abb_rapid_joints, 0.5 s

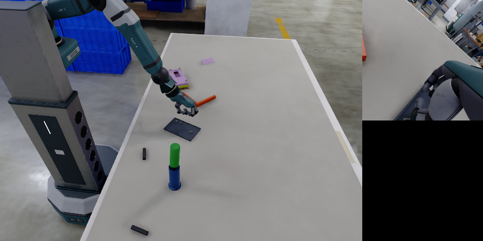R joints 99 65 86 -7 2, -28 -638 808, 2 0 -100, -19 -98 0, 6, tips 17 32 106, 18 62 108, 6 44 74. Torso joints 710. Base. Camera -902 -732 1551, 74 10 -66, 14 -99 0
MoveAbsJ [99.4,64.6,85.8,-7.3,2.3], vmax, fine, tool0;
g_MoveTo 6.1;
Set_thumb [17.4,31.8,106.2];
Set_index [18.1,62.1,108.1];
Set_middle [5.8,43.8,74.5];
Set_torso [710.3];
Set_base [0.0,0.0,0.0];

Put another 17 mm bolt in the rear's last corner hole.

MoveAbsJ [105.3,69.9,74.7,-1.8,2.1], vmax, fine, tool0;
g_MoveTo 6.3;
Set_thumb [17.3,31.6,106.3];
Set_index [17.8,61.5,108.1];
Set_middle [5.8,43.8,74.2];
Set_base [-0.2,0.0,0.0];
